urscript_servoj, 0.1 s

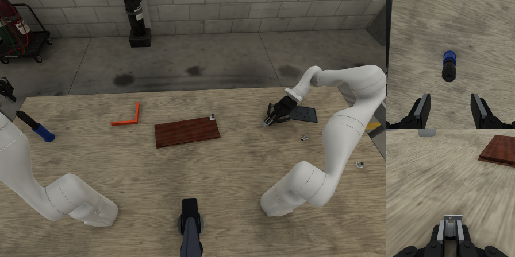R joints -44 81 -33 58 1 101 143, 449 -420 23, -51 73 -45, 82 57 0, 12. L joints -37 26 10 77 -4 78 35, 419 667 286, 0 0 -100, 22 -98 0, 51. Camera -90 -4 813, 55 -3 -84, -5 -100 0
servoj([-0.7595, 1.4170, -0.5821, 1.0117, 0.0199, 1.7574, 2.5025]) # right
rq_move(220) # right
servoj([-0.6528, 0.4565, 0.1685, 1.3384, -0.0756, 1.3533, 0.6036]) # left
rq_move(104) # left

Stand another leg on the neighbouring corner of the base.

servoj([-0.7612, 1.4010, -0.5845, 1.0223, 0.0167, 1.7590, 2.4950]) # right
rq_move(255) # right
